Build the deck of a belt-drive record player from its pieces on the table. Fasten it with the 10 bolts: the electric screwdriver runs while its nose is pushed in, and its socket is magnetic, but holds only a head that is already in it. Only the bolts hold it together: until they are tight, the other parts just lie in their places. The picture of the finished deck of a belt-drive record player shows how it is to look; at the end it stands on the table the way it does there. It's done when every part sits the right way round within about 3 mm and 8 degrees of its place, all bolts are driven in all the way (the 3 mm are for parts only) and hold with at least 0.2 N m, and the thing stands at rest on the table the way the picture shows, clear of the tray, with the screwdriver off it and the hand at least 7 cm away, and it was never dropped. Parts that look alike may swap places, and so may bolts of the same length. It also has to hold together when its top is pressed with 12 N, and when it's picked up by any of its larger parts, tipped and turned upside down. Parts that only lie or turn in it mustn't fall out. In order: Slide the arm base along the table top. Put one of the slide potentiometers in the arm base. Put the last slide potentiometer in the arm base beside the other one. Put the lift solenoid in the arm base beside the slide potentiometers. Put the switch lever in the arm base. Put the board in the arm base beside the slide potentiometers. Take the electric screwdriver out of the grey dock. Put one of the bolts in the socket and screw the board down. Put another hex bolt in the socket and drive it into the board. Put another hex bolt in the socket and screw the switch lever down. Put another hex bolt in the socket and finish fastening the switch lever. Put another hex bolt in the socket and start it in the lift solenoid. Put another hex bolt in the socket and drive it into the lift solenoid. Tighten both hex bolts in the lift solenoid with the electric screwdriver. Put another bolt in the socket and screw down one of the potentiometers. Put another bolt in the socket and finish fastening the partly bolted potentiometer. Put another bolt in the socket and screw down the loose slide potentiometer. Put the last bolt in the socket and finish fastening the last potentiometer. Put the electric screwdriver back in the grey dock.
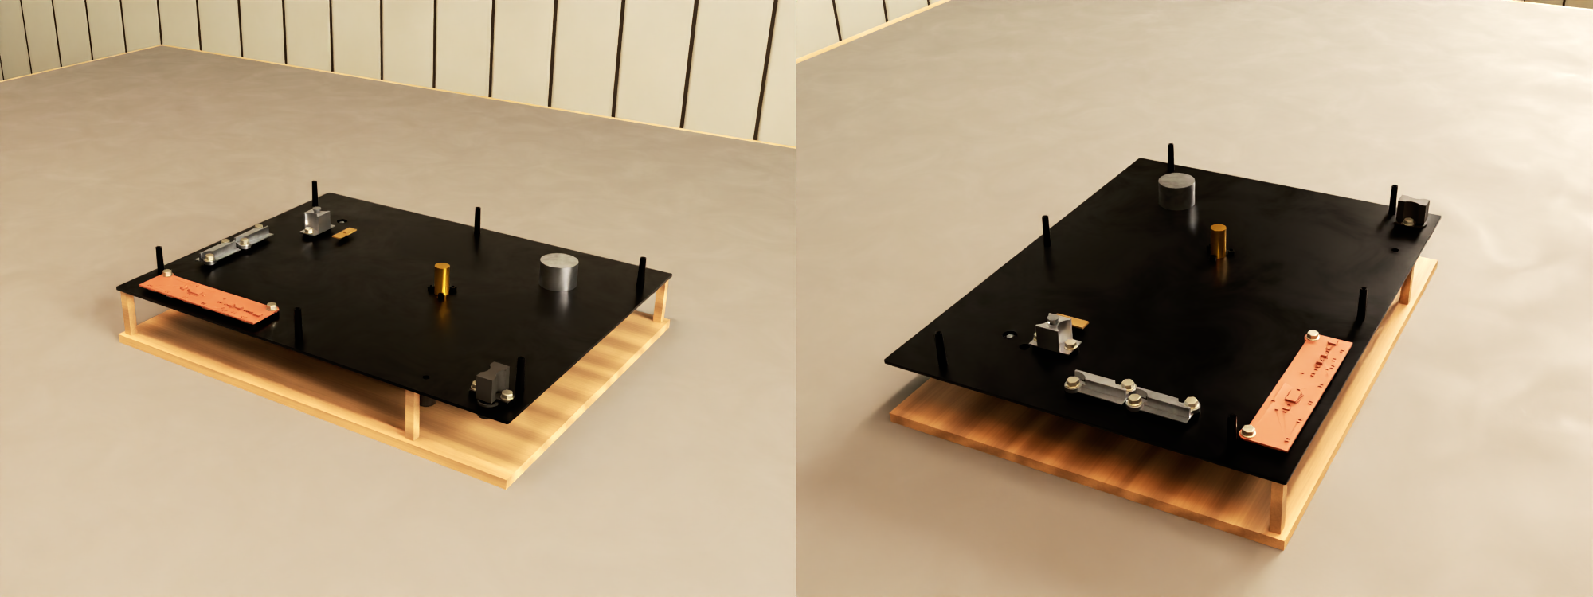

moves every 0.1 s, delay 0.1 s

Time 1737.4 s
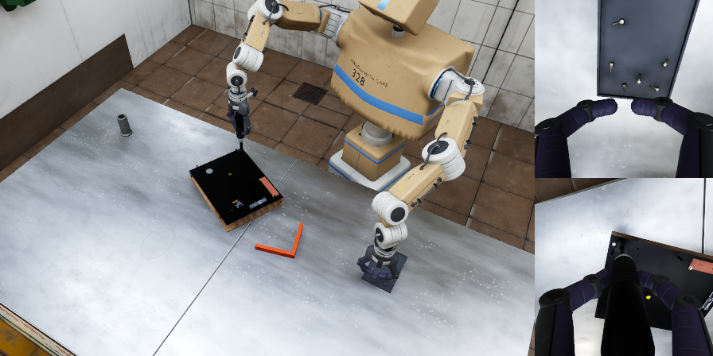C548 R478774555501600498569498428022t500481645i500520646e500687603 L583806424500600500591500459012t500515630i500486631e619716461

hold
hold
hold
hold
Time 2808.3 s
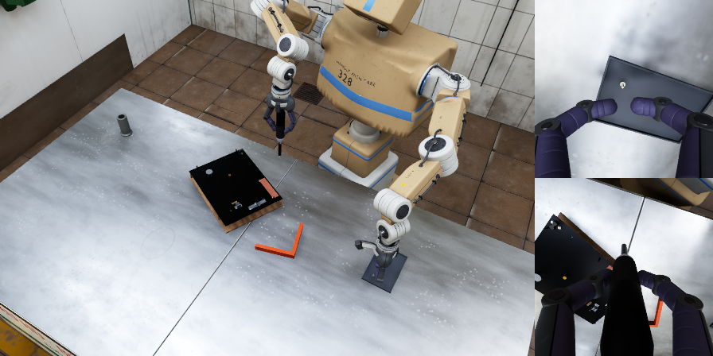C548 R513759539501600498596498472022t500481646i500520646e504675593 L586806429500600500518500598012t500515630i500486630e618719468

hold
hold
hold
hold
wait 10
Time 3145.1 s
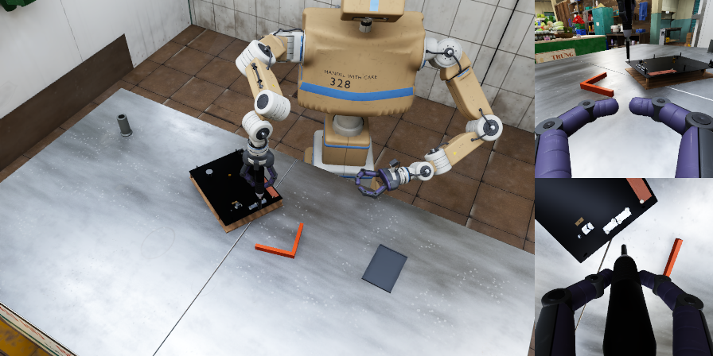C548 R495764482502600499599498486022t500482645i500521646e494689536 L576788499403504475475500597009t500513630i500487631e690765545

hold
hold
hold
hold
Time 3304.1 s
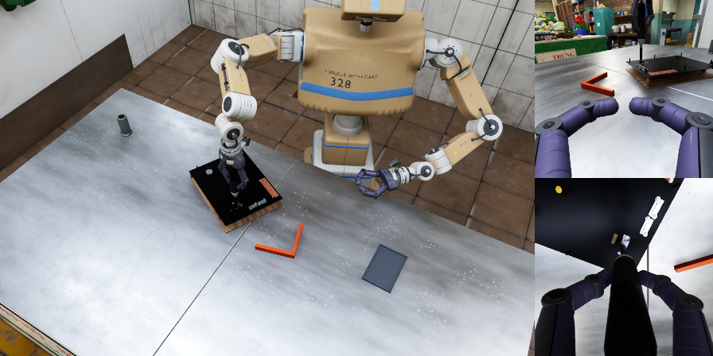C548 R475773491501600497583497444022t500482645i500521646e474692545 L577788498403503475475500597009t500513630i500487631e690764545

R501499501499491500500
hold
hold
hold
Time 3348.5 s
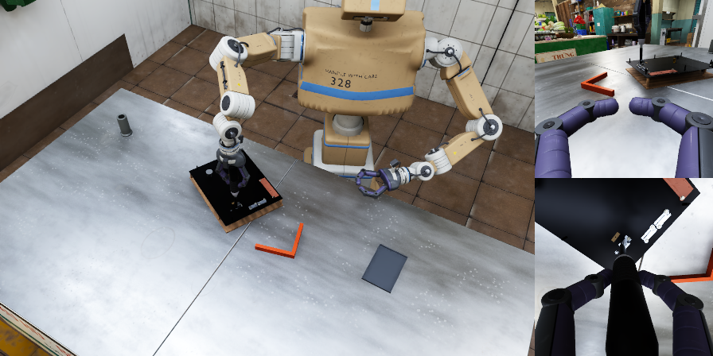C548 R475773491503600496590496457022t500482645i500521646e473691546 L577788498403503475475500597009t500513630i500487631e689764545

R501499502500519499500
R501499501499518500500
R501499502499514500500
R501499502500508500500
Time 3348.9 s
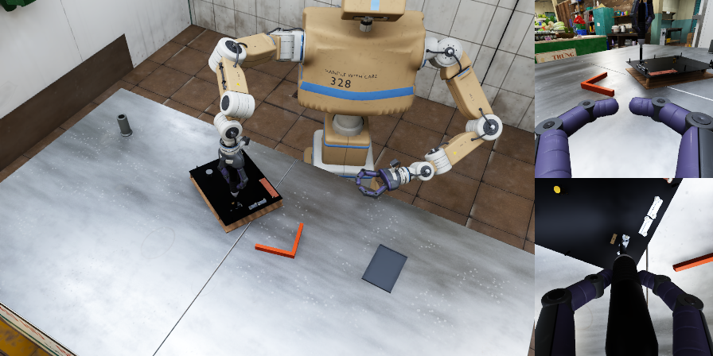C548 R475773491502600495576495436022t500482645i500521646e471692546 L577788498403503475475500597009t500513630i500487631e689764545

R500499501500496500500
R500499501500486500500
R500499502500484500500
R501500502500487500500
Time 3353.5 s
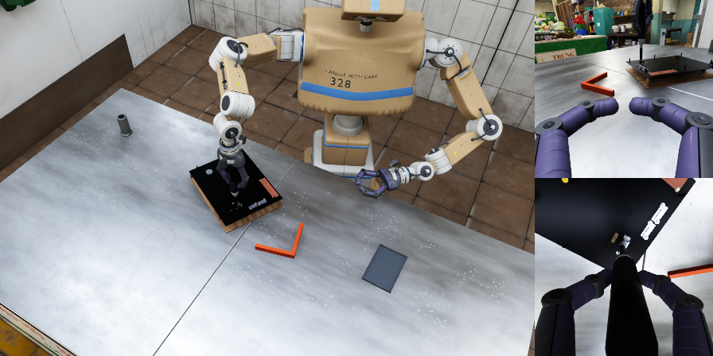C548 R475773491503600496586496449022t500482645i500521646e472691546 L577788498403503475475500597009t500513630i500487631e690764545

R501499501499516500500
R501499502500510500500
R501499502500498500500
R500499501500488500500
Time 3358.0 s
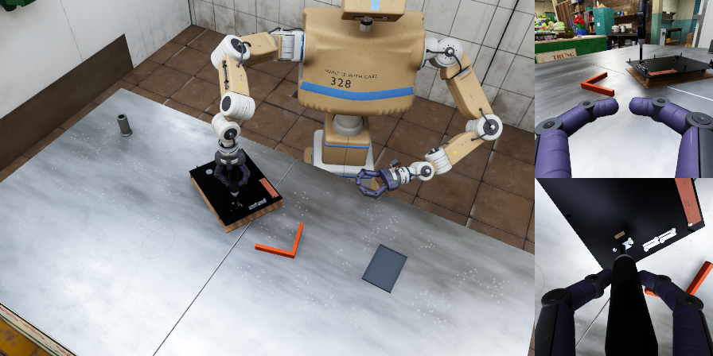C548 R474773491505600498600495502022t500482645i500521646e474690545 L577788498403503475475500597009t500513630i500487631e689764545

R501499502500516500500
R501499502500520500500
R501500502500519500500
R501500502499519500500
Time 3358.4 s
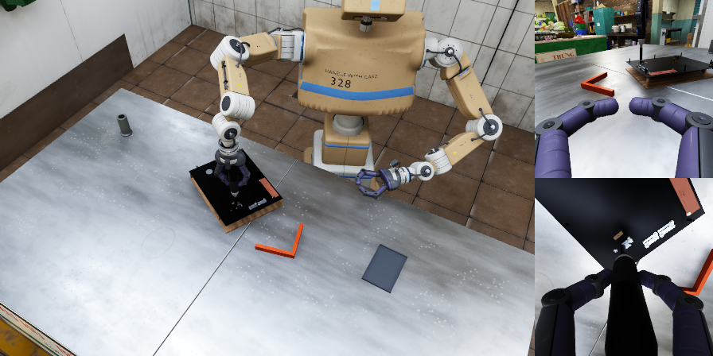C548 R475773491504600497597495478022t500482645i500521646e473691545 L577788498403503475475500597009t500513630i500487631e689764545

R501500502499519500500
R501500502500520499500
R501500501500519499500
R501500501500519500500
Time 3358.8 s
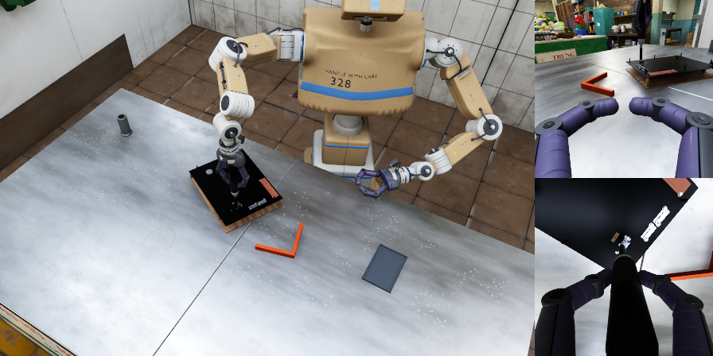C548 R475773491504600496587495452022t500482645i500521646e472692546 L577788498403503475475500597009t500513630i500487631e690764545

R501499502500519500500
R501500502500519500500
R501500501500519500500
R501500501500519500500e503500498
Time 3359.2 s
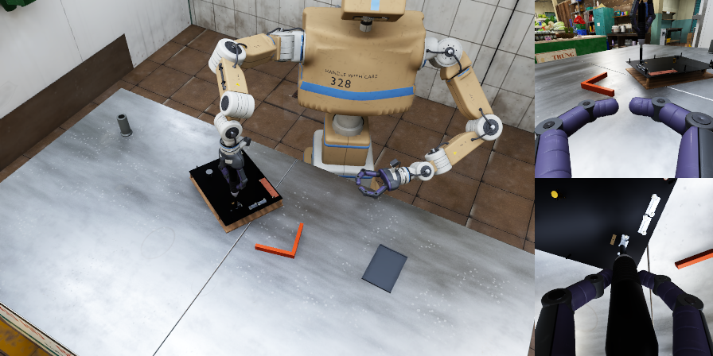C548 R475773490502600496571495430022t500482645i500521646e472693545 L577788498403503475475500597009t500513630i500487631e689764545

R501499502500520500500
R501499502500519500500e502498499
hold
R500499501499496500500
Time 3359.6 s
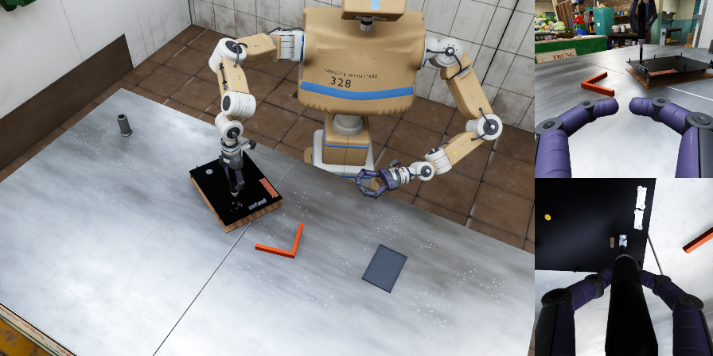C548 R476773490501600495552496415022t500482645i500521646e472692545 L577788498403503475475500597009t500513630i500487631e689764545

R500500502499485500500
R500499502500481500500
R500499502500481500500
R500499501500481500500
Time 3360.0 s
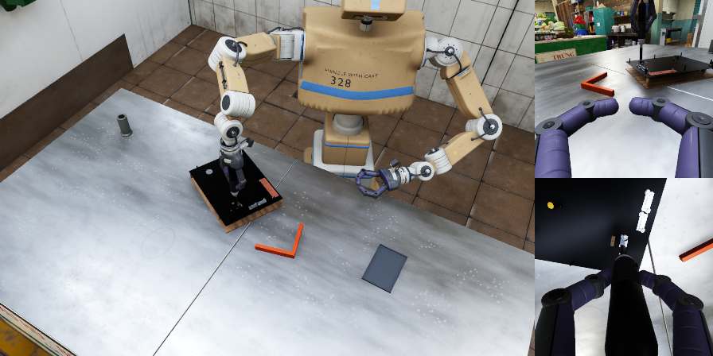C548 R475773491502600495569495427022t500482645i500521646e472691546 L577788498403503475475500597009t500513630i500487631e689764545

R500499502500481500500
R501499502500481500500
R501499502500485500500
R501499501500492500500
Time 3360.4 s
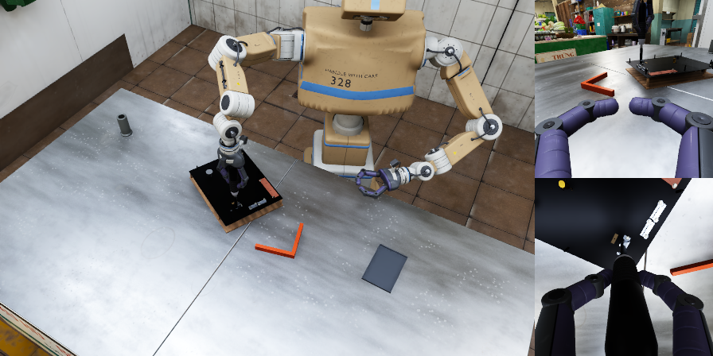C548 R475773491503600496587495450022t500482645i500521646e472691546 L577788498403503475475500597009t500513630i500487631e689764545

hold
hold
hold
hold
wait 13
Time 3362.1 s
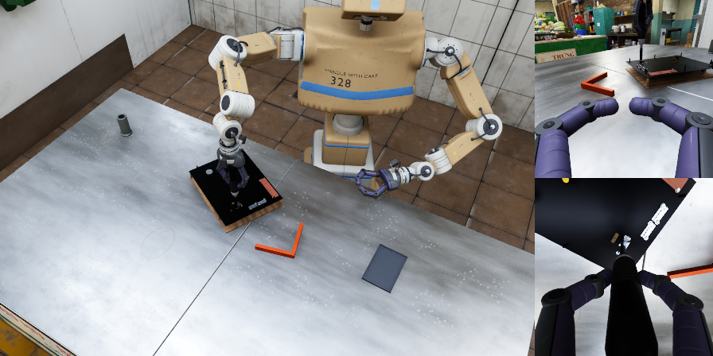C548 R475773491503600496588495452022t500482645i500521646e472691546 L577788498403503475475500597009t500513630i500487631e689764545

hold
R500493502
R499487502
R500484501t500528486
R500485501
R501490501
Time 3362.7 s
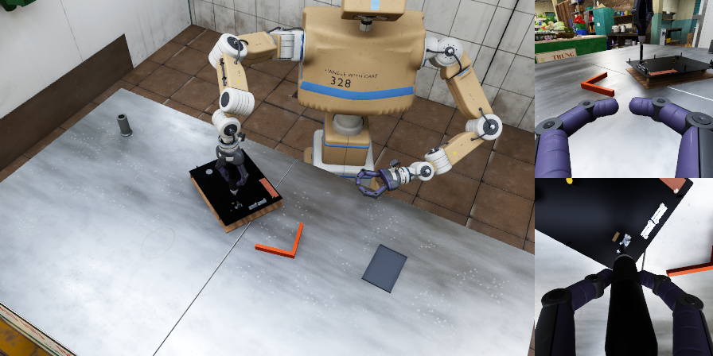C548 R474769491503600496588495452022t500482645i500521646e473688546 L577788498403503475475500597009t500513630i500487631e689764545

hold
hold
hold
hold
hold
hold
hold
hold
hold
hold
hold
hold
hold
hold
hold
hold
hold
hold
hold
hold
hold
hold
hold
hold
hold
hold
hold
hold
hold
hold
hold
hold
hold
hold
hold
hold
hold
hold
hold
hold
hold
hold
hold
hold
hold
hold
hold
hold
hold
hold
hold
hold
hold
hold
hold
hold
hold
hold
hold
hold
hold
hold
hold
hold
hold
hold
hold
hold
hold
hold
hold
hold
hold
hold
hold
hold
hold
hold
hold
hold
hold
hold
hold
hold
hold
hold
hold
hold
hold
hold
hold
hold
hold
hold
hold
hold
hold
hold
hold
hold
hold
hold
hold
hold
hold
hold
hold
hold
hold
hold
hold
hold
hold
hold
hold
hold
hold
hold
hold
hold
hold
hold
hold
hold
hold
hold
hold
hold
hold
hold
hold
hold
hold
hold
hold
hold
hold
hold
hold
hold
hold
hold
hold
hold
hold
hold
hold
hold
hold
hold
hold
hold
hold
hold
hold
hold
hold
hold
hold
hold
hold
hold
hold
hold
hold
hold
hold
hold
hold
hold
hold
hold
hold
hold
hold
hold
hold
hold
hold
hold
hold
hold
hold
hold
hold
hold
hold
hold
hold
hold
hold
hold
hold
hold
hold
hold
hold
hold
hold
hold
hold
hold
hold
hold
hold
hold
hold
hold
hold
hold
hold
hold
hold
hold
hold
hold
hold
hold
hold
hold
hold
hold
hold
hold
hold
hold
hold
hold
hold
hold
hold
hold
hold
hold
hold
hold
hold
hold
hold
hold
hold
hold
hold
hold
hold
hold
hold
hold
hold
hold
hold
hold
hold
hold
hold
hold
hold
hold
hold
hold
hold
hold
hold
hold
hold
hold
hold
hold
hold
hold
hold
hold
hold
hold
hold
hold
hold
hold
hold
hold
hold
hold
hold
hold
hold
hold
hold
hold
hold
hold
hold
hold
hold
hold
hold
hold
hold
hold
hold
hold
hold
hold
hold
hold
hold
hold
hold
hold
hold
hold
hold
hold
hold
hold
hold
hold
hold
hold
hold
hold
hold
hold
hold
hold
hold
hold
hold
hold
hold
hold
hold
hold
Ri500459477
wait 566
R500498502499500499500
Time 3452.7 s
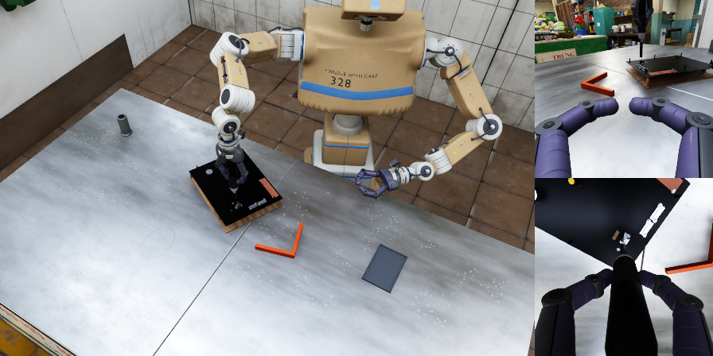C548 R474767491503600496588495452022t500482645i500521646e473688546 L577788498403503475475500597009t500513630i500487631e689764545

R498500503498500498500
R497501504498499498500
R499502503499499498500
R501502502
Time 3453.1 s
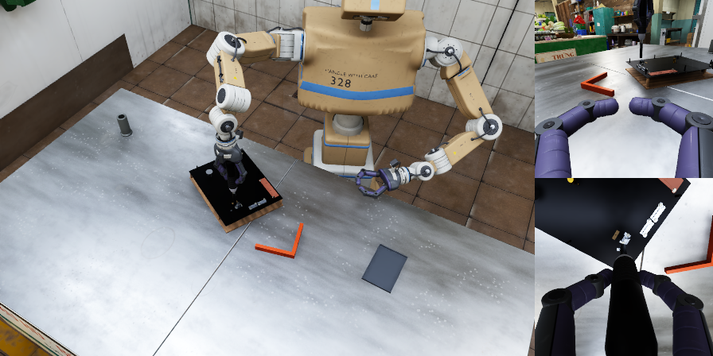C548 R473769491506600494588492453022t500482645i500521646e470689548 L577788498403503475475500597009t500513630i500487631e689764545

hold
hold
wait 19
R501498502
R500499502
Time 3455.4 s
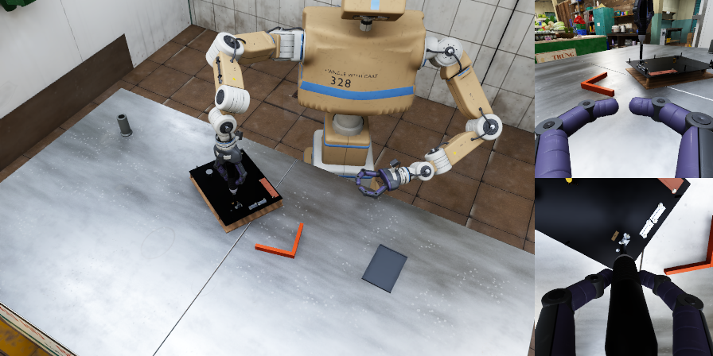C548 R474769491507600494588491453022t500482645i500521646e470689548 L577788498403503475475500597009t500513630i500487631e689764545

R500500502
R501501502
R502502502
R502502502
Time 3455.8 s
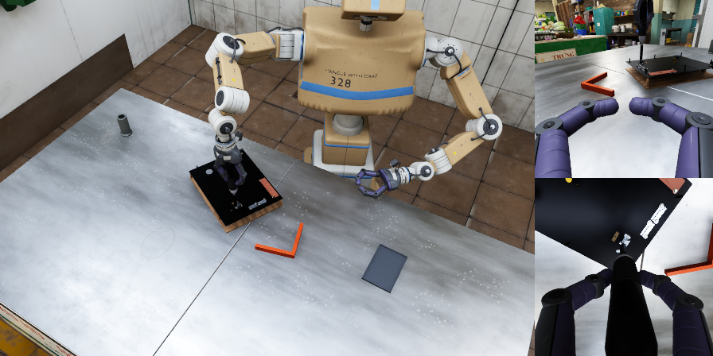C548 R474771492507600494588491453022t500482645i500521646e470690548 L577788498403503475475500597009t500513630i500487631e689764545

R501501502
R501501501
R502501501
R503500502
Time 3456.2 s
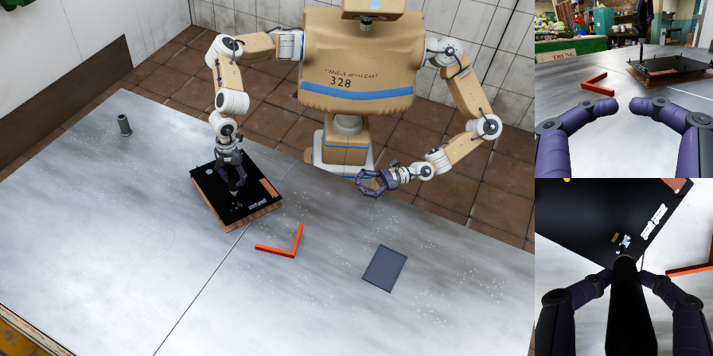C548 R474772491507600494588491453022t500482645i500521646e469691548 L577788498403503475475500597009t500513630i500487631e689764545

R502500502
R502500501
R501500501
R501498502
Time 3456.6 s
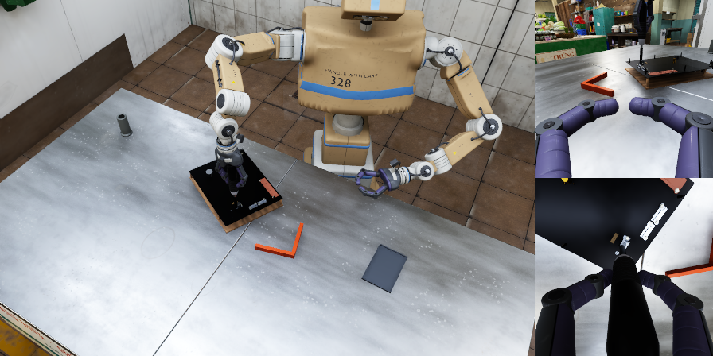C548 R474773492506600494588492453022t500482645i500521646e469691548 L577788498403503475475500597009t500513630i500487631e689764545

hold
R501498501
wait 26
R502497501
R502498501500498500500
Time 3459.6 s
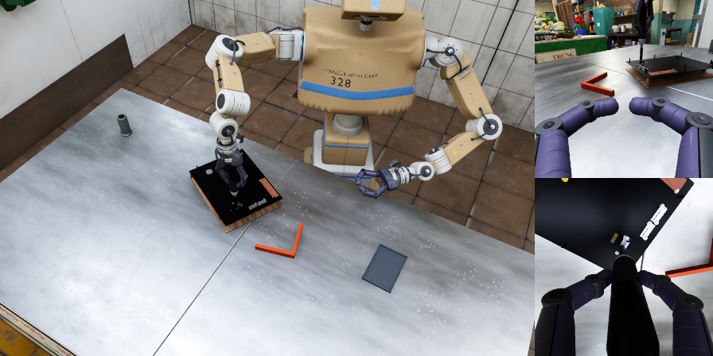C548 R474773491506600494588492453022t500482645i500521646e469691548 L577788498403503475475500597009t500513630i500487631e689764545

R501499500500494500500
R500499501500492499500
R500499501499491499500
R501499501499496500500
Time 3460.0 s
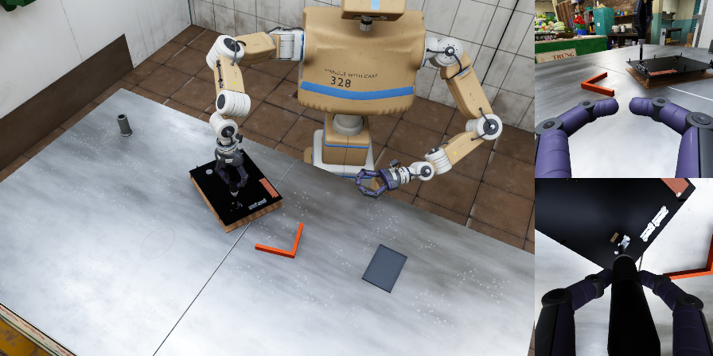C548 R474773491507600495592491461022t500482645i500521646e470691548 L577788498403503475475500597009t500513630i500487631e689764545

R501499502500504500500
R501499502500510500500
R501499502500513500500
R501499503500514500500
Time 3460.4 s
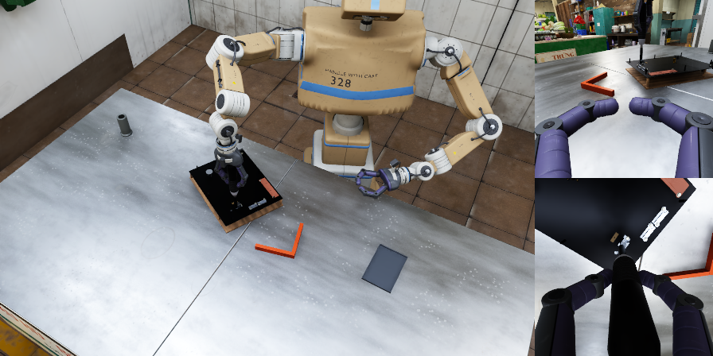C548 R474773491507600494589491455022t500482645i500521646e469691548 L577788498403503475475500597009t500513630i500487631e689764545

R501499502500513500500
hold
R501499501500498500500
R501500501500492500500
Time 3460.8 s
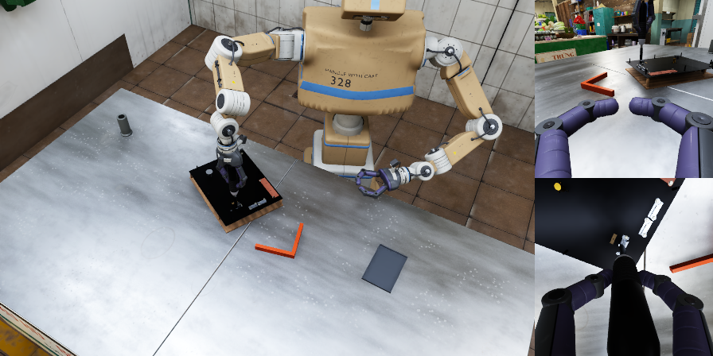C548 R474773491506600494582492443022t500482645i500521646e469692548 L577788498403503475475500597009t500513630i500487631e689764545

R500500501500490500500
R500500502499493500500
R500499502499497500500
hold
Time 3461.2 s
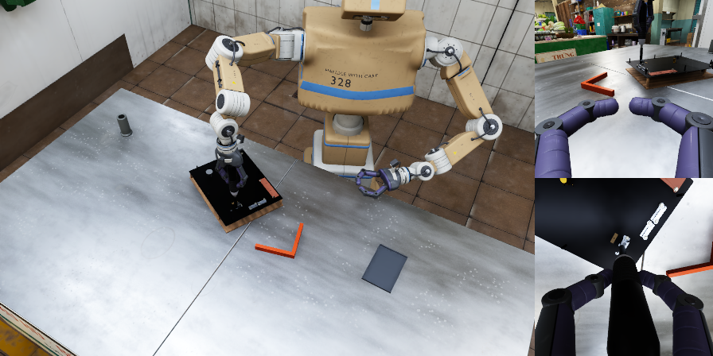C548 R474773492506600494587491452022t500482645i500521646e469692548 L577788498403503475475500597009t500513630i500487631e689764545

hold
hold
hold
hold
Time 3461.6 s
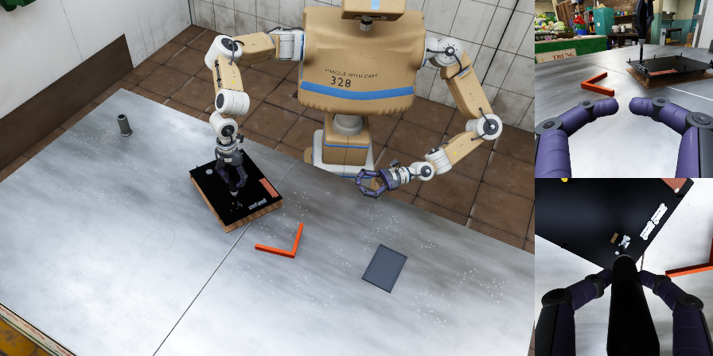C548 R474773492506600494588491453022t500482645i500521646e469692548 L577788498403503475475500597009t500513630i500487631e689764545

hold
hold
hold
hold
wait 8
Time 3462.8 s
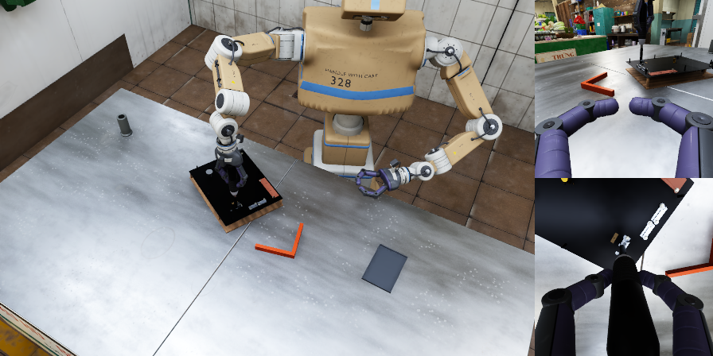C548 R474773492506600494588491453022t500482645i500521646e469692548 L577788498403503475475500597009t500513630i500487631e689764545

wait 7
Ri500459476
hold
hold
R501498500
R502497500500499500500
R502498500500495500500
R501499501500491500500
R501500501500489500500
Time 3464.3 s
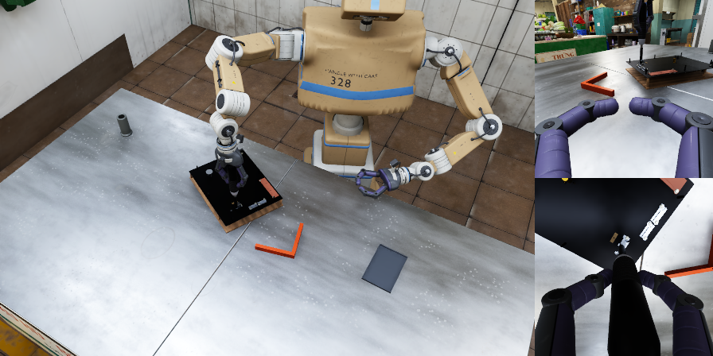C548 R474773491507600494590492457022t500482645i500521646e470691547 L577788498403503475475500597009t500513630i500487631e689764545

R501500501500490500500
R501500501500498500500
R500500502500508500500
R500500502500515499500
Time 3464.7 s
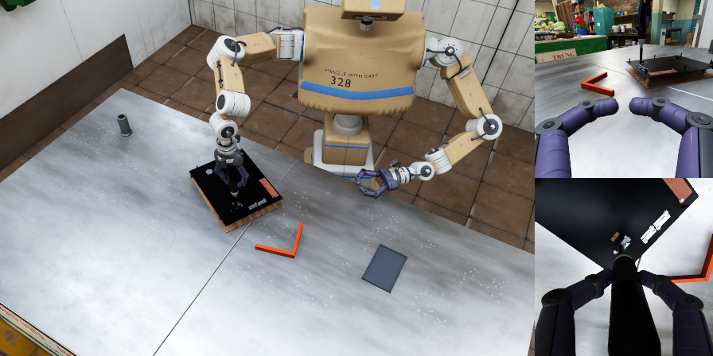C548 R474773491507600495593492464022t500482645i500521646e470691547 L577788498403503475475500597009t500513630i500487631e689764545

R501499503499518499500
R501499503499517500500
R501499502500514500500
R501499501500505500500
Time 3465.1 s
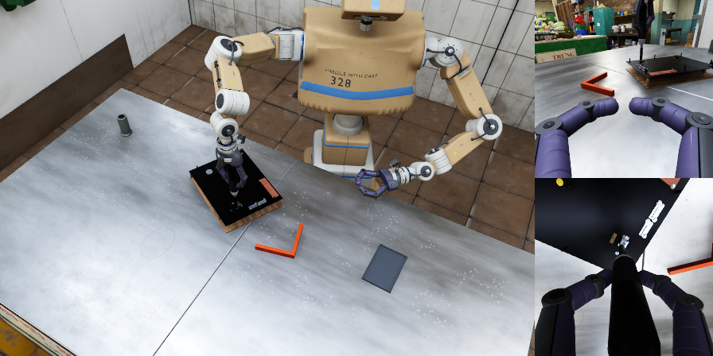C548 R474773491506600493582491443022t500482645i500521646e468692548 L577788498403503475475500597009t500513630i500487631e689764545

R502499501500495500500
R501499501500489500500
R501499501500489500500
R501499501500493500500
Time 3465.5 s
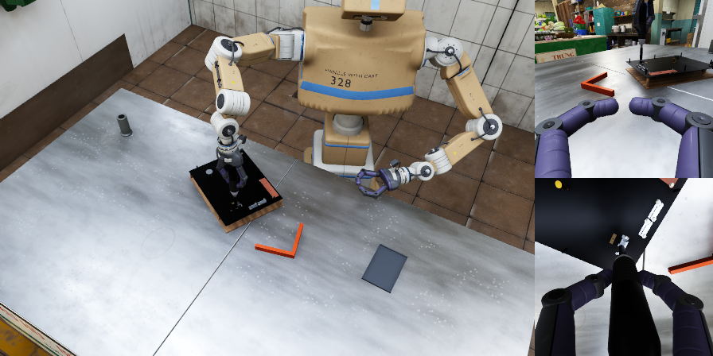C548 R474773491506600494586492449022t500482645i500521646e469692548 L577788498403503475475500597009t500513630i500487631e689764545

R501499501
hold
hold
hold
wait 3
